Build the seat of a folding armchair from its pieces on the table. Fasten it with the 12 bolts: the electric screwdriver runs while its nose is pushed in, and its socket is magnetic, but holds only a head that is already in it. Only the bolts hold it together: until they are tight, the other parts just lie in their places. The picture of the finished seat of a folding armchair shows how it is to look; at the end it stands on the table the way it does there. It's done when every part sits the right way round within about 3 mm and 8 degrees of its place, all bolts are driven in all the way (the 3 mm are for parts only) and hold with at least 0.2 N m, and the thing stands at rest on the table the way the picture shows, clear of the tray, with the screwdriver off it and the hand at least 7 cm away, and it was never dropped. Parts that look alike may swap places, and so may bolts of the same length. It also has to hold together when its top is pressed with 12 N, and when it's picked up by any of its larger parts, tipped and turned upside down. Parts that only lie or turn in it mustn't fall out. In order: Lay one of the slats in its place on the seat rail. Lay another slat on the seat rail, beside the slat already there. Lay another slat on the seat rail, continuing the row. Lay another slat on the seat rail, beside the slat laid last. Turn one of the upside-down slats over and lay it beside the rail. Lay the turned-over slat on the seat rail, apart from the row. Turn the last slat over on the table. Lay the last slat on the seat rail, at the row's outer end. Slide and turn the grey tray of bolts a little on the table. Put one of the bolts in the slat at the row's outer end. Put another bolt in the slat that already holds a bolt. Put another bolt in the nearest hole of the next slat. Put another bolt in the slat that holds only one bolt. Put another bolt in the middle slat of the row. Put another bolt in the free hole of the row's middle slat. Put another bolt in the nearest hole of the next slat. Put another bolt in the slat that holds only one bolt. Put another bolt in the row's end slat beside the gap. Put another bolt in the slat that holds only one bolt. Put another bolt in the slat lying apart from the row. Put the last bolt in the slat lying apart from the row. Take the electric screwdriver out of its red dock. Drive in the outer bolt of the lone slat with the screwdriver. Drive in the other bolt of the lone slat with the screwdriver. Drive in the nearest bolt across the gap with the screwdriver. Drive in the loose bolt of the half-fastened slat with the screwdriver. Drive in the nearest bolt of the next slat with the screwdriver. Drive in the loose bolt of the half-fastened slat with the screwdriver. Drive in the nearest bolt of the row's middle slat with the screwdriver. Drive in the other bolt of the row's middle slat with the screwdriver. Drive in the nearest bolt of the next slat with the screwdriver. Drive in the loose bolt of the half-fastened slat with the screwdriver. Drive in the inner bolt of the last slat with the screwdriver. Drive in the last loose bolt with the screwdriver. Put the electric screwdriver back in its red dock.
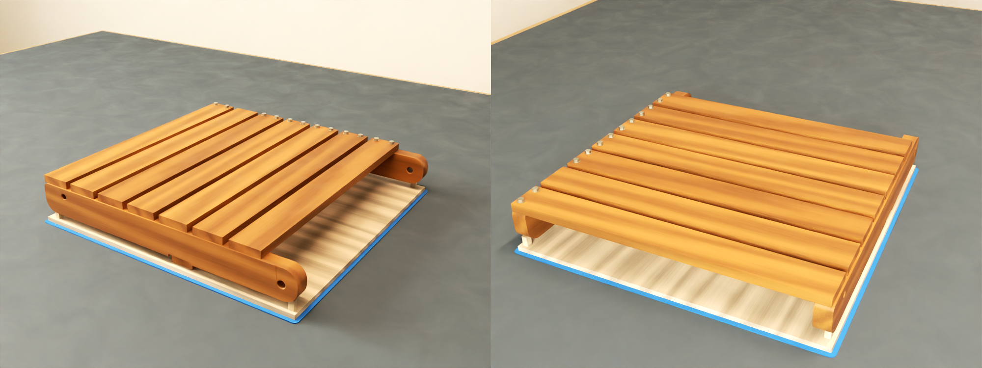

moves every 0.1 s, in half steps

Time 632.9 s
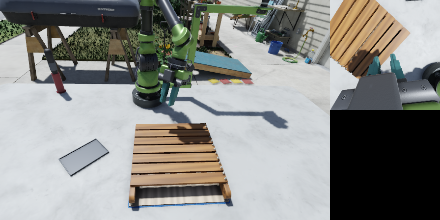C537 R501595390480594472419501559032e481507466

R394470497495526504500
R394472501497526503504
R394472505497526503500
R391472509498524505504
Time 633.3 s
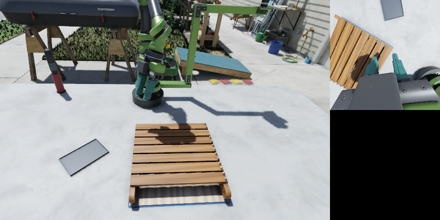C537 R479589391474593474432501573040e478508476

R389474510498524505500
R391476513498526505504
R392476517498526505500
R395474523497524503504
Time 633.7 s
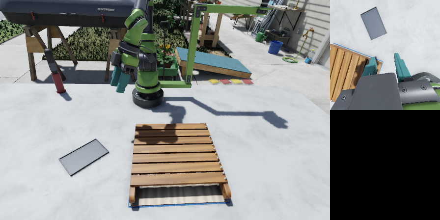C537 R456584394467592478446501584048e479509481

R394476527499524503500
R394478531500524504504
R395480535500524506500
R398482541498524505504
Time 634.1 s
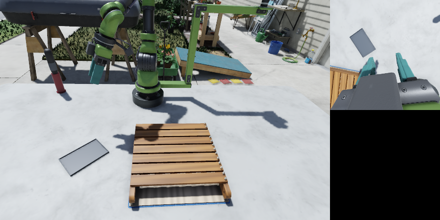C537 R433579401462591484462500592056e481509482

R399482544498524505500
R401482548500524504504
R400482551500524504500
R401484554500522504500
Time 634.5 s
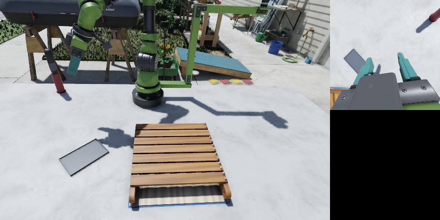C537 R412576412457590490478501598060e482509480

R406484559500522504500
R409484562500524504500
R410486564500524504500
R410486566500524504500
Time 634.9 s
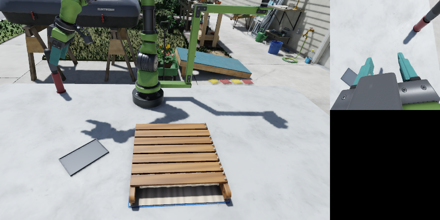C537 R392572425454589497496501600060e481508474

R415486570500524504500
R418484573502524506500
R421486576502524506500
R425488579500524504500
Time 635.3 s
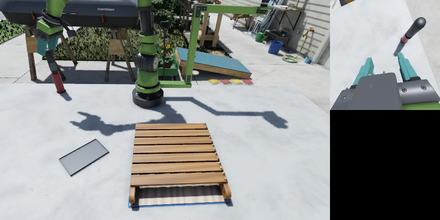C537 R375569441452587506514500599060e476507463

R427490585500524504500
R429490588502524504500
R435494592502526504500
R441496592502524506500
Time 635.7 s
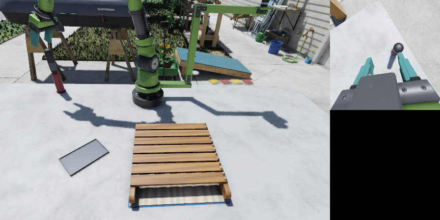C537 R360568461452586516532500595060e467509449

R450500584502522506500
R461508568502518504500
R476524541501512502500
R486540519501506502500
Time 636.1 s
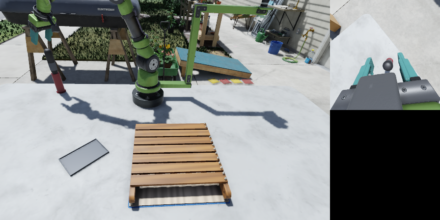C537 R353571473452585522542500591060e456512444

R494560507
R498574505
R500580500
R500570500
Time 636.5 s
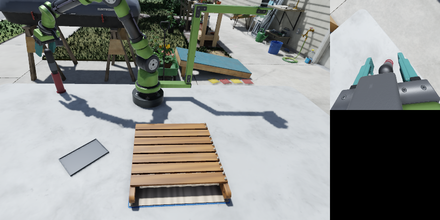C537 R352587474452585522543500590060e452514442

R500552500
R502532499
R502514499
hold
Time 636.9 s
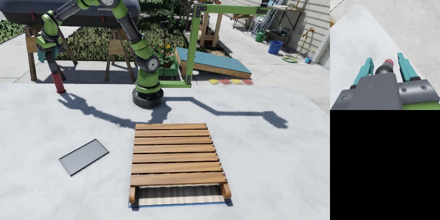C537 R353592474452585522543500590060e450515441

hold
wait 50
R500504500500500500495
R499514498
R501524497500500500490
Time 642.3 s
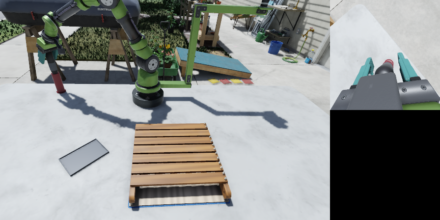C537 R352594474452585522543500591060e450516441

R501526497
R501522497
R501512497
hold
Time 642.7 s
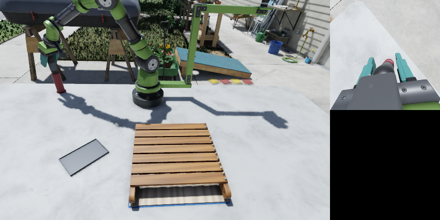C537 R353598473452585522543500591050e448517440

hold
R500500500500500500460
R500500500500500500460
R500500500500500500460
hold
R500500500500500500462
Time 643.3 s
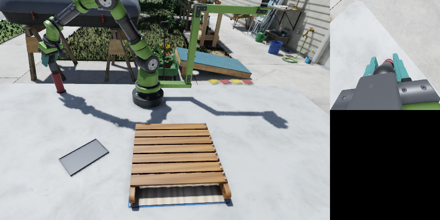C537 R353598473452585522543500591038e448517440

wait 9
R500496500
R499484498
R499466498
R500444500
